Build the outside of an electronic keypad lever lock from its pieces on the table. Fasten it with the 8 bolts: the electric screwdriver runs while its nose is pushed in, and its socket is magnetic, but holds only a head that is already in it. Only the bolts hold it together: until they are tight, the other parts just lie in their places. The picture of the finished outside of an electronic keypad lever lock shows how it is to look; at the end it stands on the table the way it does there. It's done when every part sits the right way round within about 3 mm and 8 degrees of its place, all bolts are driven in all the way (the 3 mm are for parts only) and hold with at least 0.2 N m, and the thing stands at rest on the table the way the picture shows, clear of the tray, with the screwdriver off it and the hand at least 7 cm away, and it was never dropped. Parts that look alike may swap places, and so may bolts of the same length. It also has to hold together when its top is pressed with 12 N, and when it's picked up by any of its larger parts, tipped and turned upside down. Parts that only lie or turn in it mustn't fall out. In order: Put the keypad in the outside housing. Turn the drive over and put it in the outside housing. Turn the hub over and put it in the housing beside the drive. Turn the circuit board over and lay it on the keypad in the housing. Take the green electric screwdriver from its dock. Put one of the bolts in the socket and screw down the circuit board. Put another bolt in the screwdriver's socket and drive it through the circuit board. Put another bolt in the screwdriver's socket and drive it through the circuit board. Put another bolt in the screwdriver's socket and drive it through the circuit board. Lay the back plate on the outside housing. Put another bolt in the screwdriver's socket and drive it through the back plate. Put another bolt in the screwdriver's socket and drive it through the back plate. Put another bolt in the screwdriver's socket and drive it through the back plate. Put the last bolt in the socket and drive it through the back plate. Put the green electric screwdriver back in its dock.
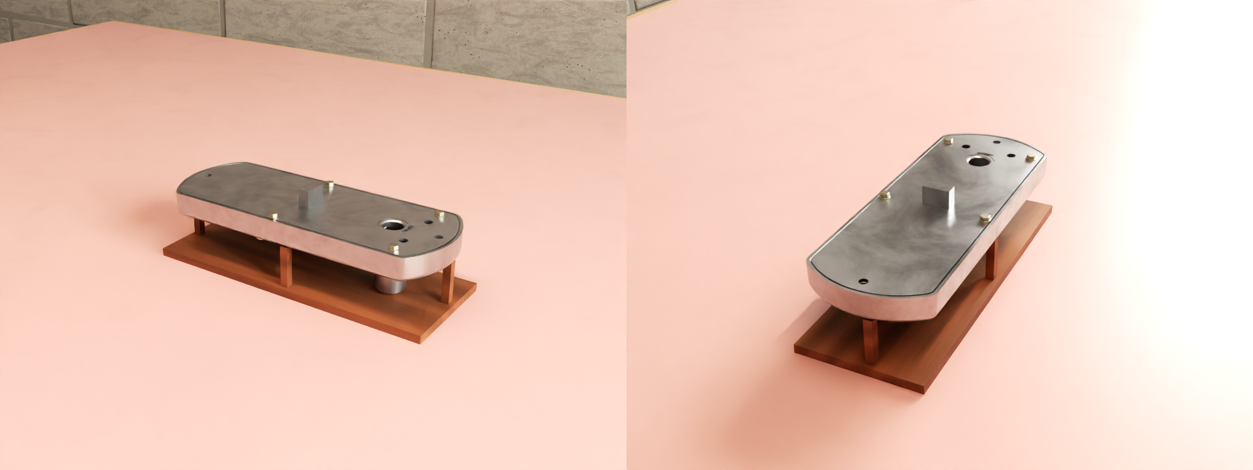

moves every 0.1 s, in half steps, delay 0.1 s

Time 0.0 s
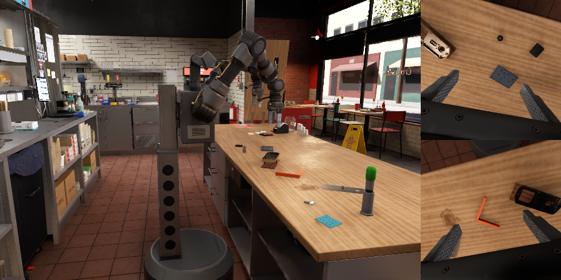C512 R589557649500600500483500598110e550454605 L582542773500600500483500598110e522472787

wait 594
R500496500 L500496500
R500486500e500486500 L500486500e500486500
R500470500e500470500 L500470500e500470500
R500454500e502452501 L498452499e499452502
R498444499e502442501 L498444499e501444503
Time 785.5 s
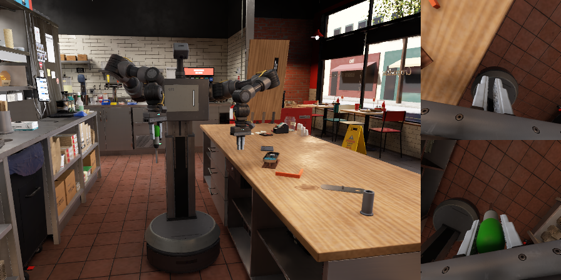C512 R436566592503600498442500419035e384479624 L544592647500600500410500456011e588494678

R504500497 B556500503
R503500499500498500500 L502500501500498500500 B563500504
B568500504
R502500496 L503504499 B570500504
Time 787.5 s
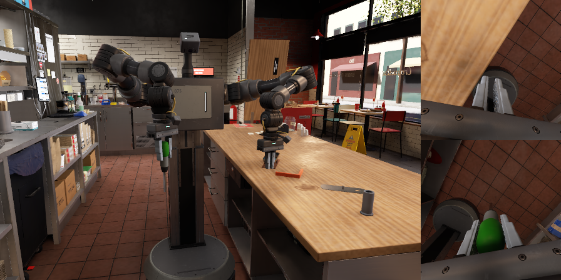C512 R461566500503600498445500417035e408479530 L567592558500600500412500452011e610494592

hold
L499500502
hold
hold
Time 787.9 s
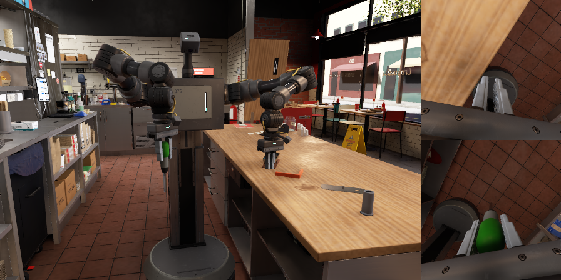C512 R462566500503600498445500417035e407479530 L567592558499600500412500452011e610494592

hold
hold
hold
hold
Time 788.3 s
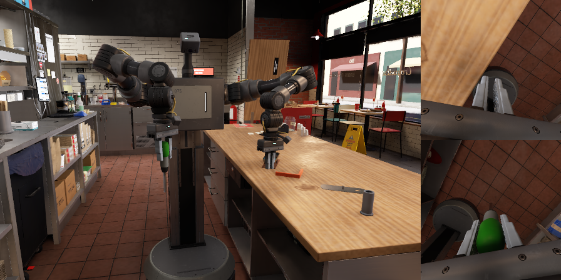C512 R462566500503600498445500417035e407479530 L567592558500600500412500452011e610494592

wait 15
L504500502500498500500
L513502505500492500500
L529506509500480500504
L547510514500466500500
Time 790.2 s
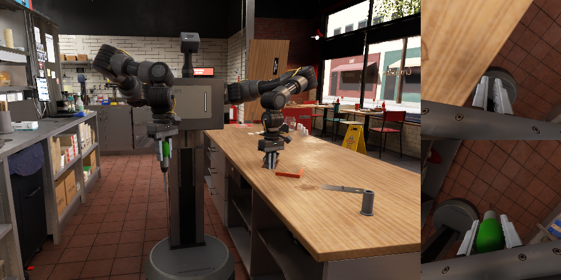C512 R461566500503600498445500417035e407479530 L568592558500600500414500449011e610495592

L565512520500454500503
L580514525500442500500
L591516529500436500500
L596516530498432499500e540516572
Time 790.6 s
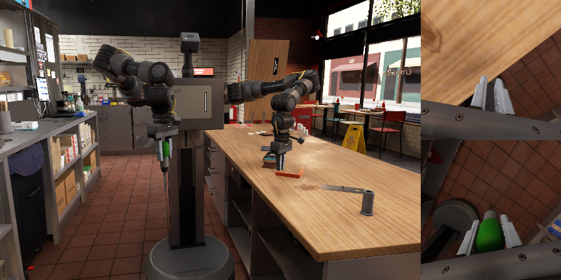C512 R462566500503600498445500417035e407479530 L582595562499600500436500424014e617498602

L598516529499434497503
L599514527501432498500
L598518529500432500500
L596518528500432500500
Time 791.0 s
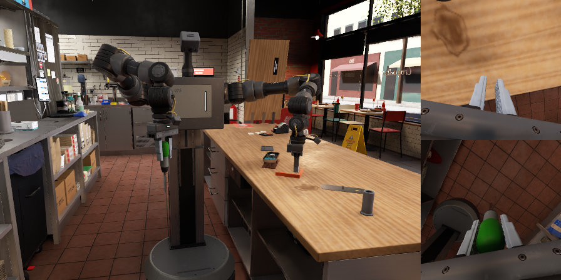C512 R462566500503600498445500417035e407479530 L601598568499600500477500403017e624502616

L595518527499434497503
L596518528501434498500
L596518528500432500500
L598518529498432499500
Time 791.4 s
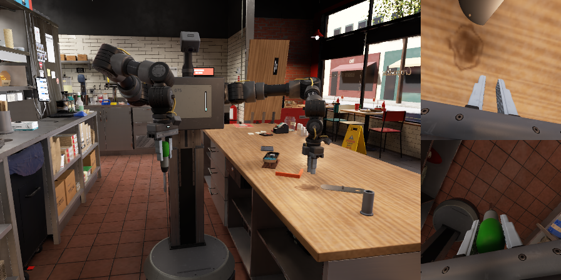C512 R462566500503600498445500417035e407479530 L621602574499600500523500403020e628506627

L598518529499432497503
L597518531501434498500
L596518530500434500500
L596516528498434499500
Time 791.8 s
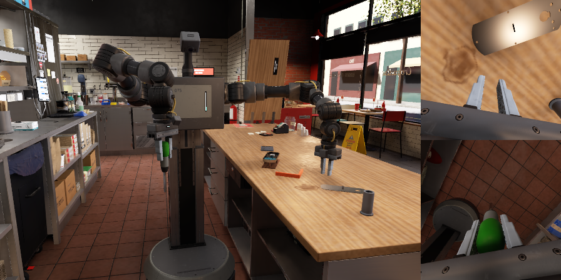C512 R462566500503600498445500417035e407479530 L640606579500600500564500424023e630510633

L592518528499436497500
L584522526501444498500
L572526523501456498506
L555528516501470498500
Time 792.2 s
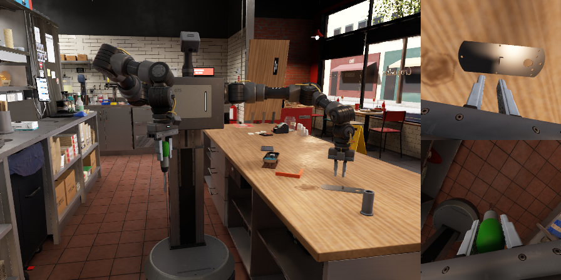C512 R462566500503600498445500417035e407479530 L658610585500600500590500456023e630513633

L535526510498484499500
L520518504498494499497
L510510503
L502506501
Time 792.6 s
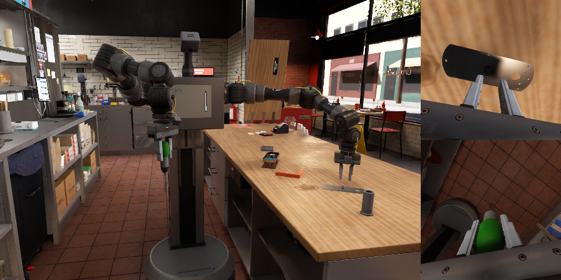C512 R462566500503600498445500417035e407479530 L665615587500600499594500466028e629517629

L499506502
hold
hold
hold
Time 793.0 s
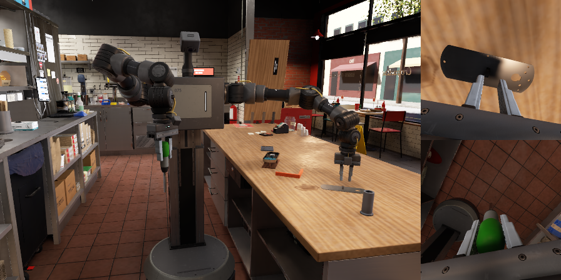C512 R462566500503600498445500417035e408479530 L665616587500600499594500466026e629518629

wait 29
L499502502
L496506503
L493516505
L492532507500502500500
L493542508
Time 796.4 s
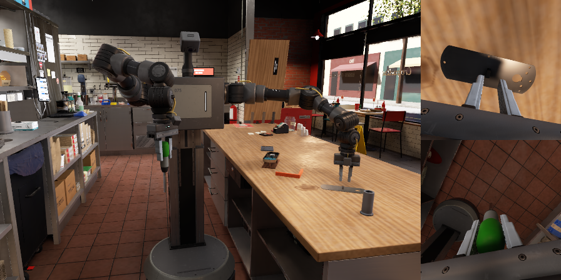C512 R462566500503600498445500417035e408479530 L664617587500600499594500466026e629518629

L497542505
L499532502
L499520502
L499508502
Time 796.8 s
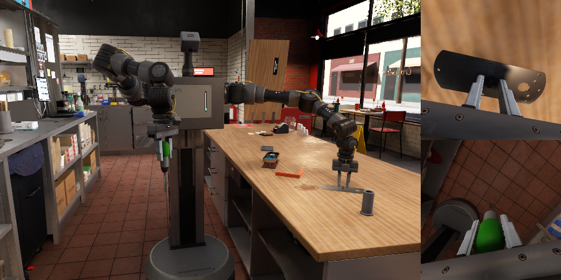C512 R462566500503600498445500417035e407479530 L664625588500600500594500465026e628522628

hold
L500500500
L500500500500500500474
hold
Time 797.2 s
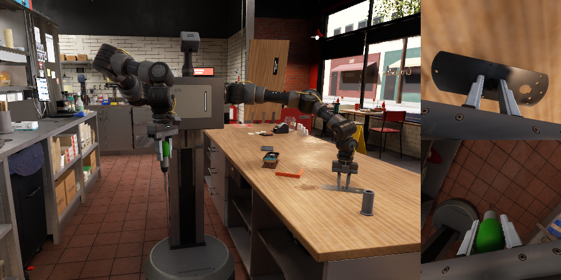C512 R462566500503600498445500417035e407479530 L664626588500600499594500465026e628523628

hold
hold
hold
hold
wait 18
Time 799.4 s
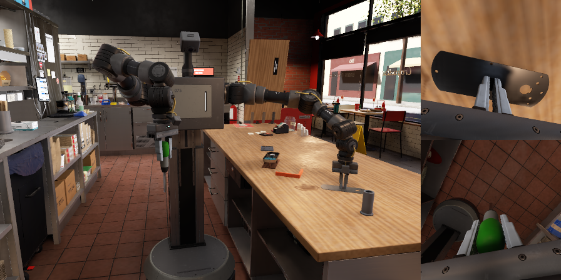C512 R462566500503600498445500417035e408479530 L664626588500600500594500465007e628523627

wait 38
L500498500
L500492500
L497482501
L494466499
L488450498
L474442493
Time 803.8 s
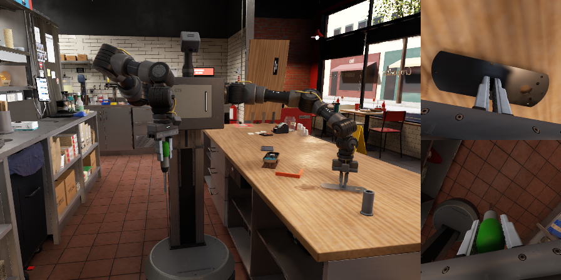C512 R462566500503600498445500417035e408479530 L663623588500600500594500465007e629521629

L457442488
L434452480e505470521
Re499502502 L419462474
L405470469e502482505
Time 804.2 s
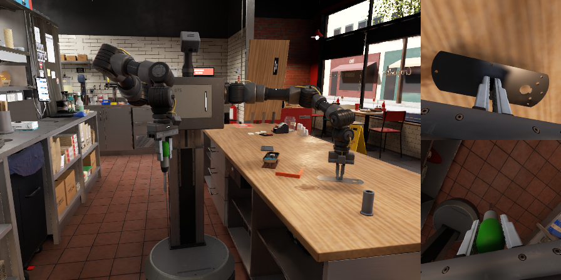C512 R462566500503600498445500417035e408479530 L656613586500600499594499466007e630516634

L404474472
L401470468
L400476470
L400472470e495486472
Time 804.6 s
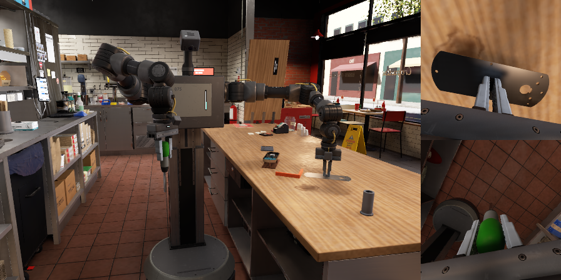C512 R462566500503600498445500417035e407479530 L637607580501600499594499465007e630513635

Re500504504 L400470470
L398472469e491484458
Re500512509 L401476473
L401472468e485476444
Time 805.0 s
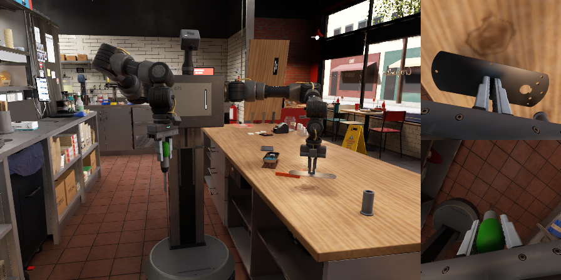C512 R461567500503600498445500417035e407479529 L617603574500600500594499466007e629512629

Re501510510 L399478472
L400470466e476470432
L402476471e470464426
L402470467
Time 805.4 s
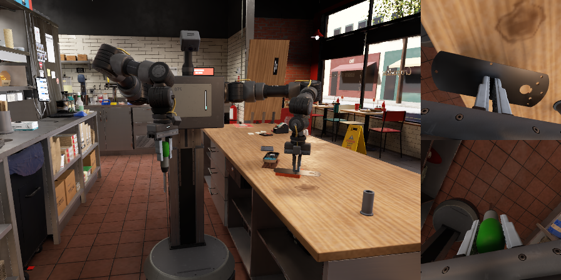C512 R462567500503600498445500417035e407480530 L597598568500600500594500466007e626509617

L401474468e459468421
L405486473
L416492474
L435504480
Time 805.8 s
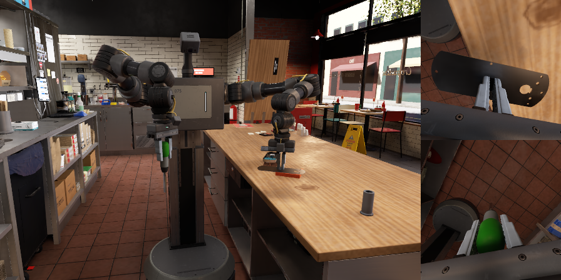C512 R461566500503600498445500417035e407480530 L578594561500600500594500465007e618502601

L453514486
L475516491
L489514496
L496508500
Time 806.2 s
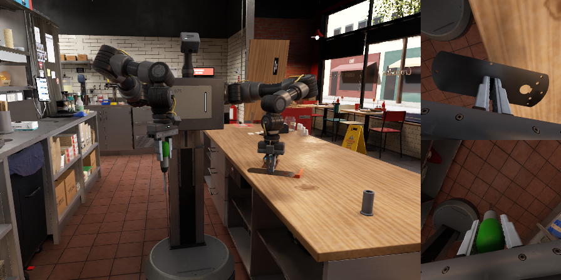C512 R462566500503600498445500417035e407480530 L568596558500600500594500465007e612504592

hold
hold
L500498500
hold
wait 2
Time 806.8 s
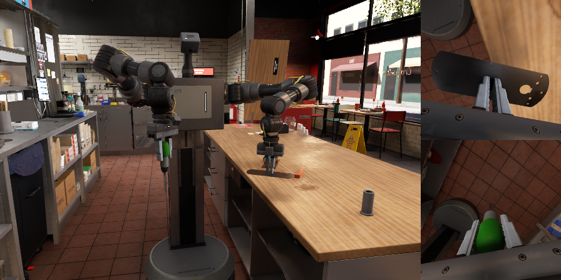C512 R462566500503600498445500417035e407480530 L567597558500600500594500465007e612505592

hold
L499498502
hold
B499500500
B493500500
B483500499
R495496504 L496496503 B471500498
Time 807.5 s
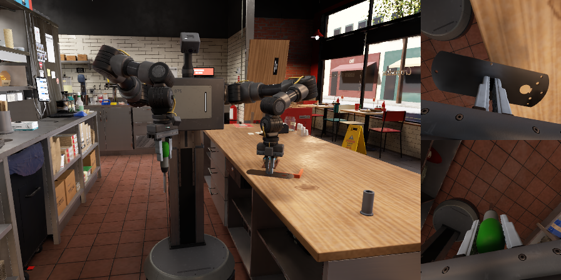C512 R461567501503600498445500417035e407480531 L567598559500600500594500465007e612505593

R492492510 L495494504 B460500497
R492492510 L495494504498502499500 B451500496
R494494506498502499500 L495496502 B444500496
R496496503 B437500495
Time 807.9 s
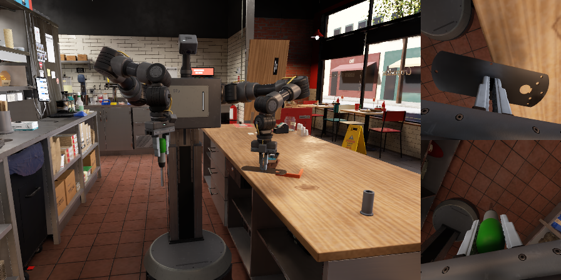C512 R455566519503600498444500417035e402480546 L562597575500600500593500464007e607505606

R496496503 B433500495
R495496504 L499496502 B430501495
B429501495
B430500496
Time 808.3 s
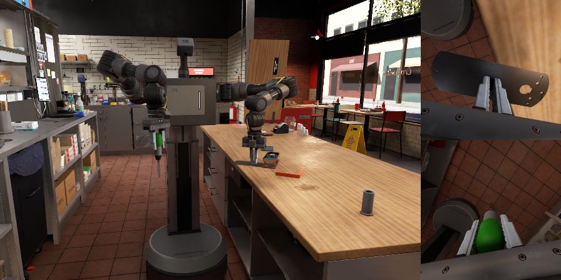C512 R446566546503600497442500418035e394480574 L554597601500600500593500462007e600505630

R503498499 B433500497
L502500501 B439500496
B447500495
L501500498 B454500497
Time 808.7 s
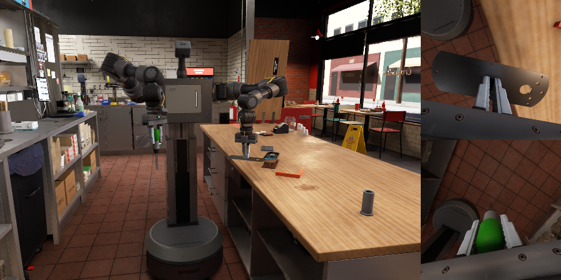C512 R440566573503600497441499419035e387480601 L547597626500600499592500461007e594505655

L501500498502500501500 B463500497
R504500497 L503498499 B475500498
R506500497502498501500 L503500499 B486500499
R509502496 L505500498500498500500 B496500502
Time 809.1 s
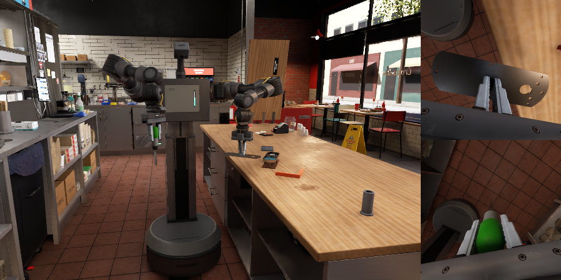C512 R436566587503600497441499419035e383480617 L544597640499600500592500461007e591505670

R513502493502498501500 L510502503e507494508 B500500510
R525500496500496500500 L518500512500496500500 B501500520
R541496500500492500500 L526498528500492500500 B500500531
R552494506498490499500 L532496538499490502500 B500500540
